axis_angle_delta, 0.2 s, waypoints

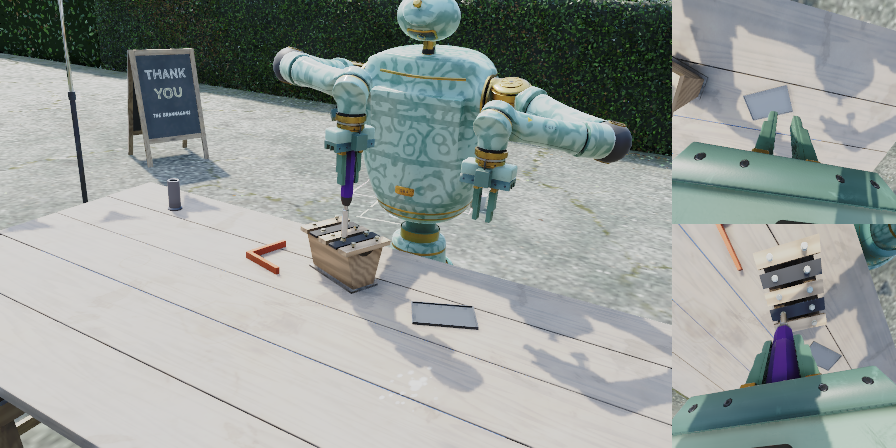R 502 8 284, 0 0 -100, -93 37 0, 28. L 418 311 239, 0 0 -100, 1 100 0, 20. Base. Camera 1628 649 692, -80 -47 -38, -52 85 4

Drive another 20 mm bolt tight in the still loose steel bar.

right position: 0.0 0.0 0.0; gripper: 0.0
left position: 0.0 0.0 0.0; gripper: 2.0
base: 0.0 0.0 0.0
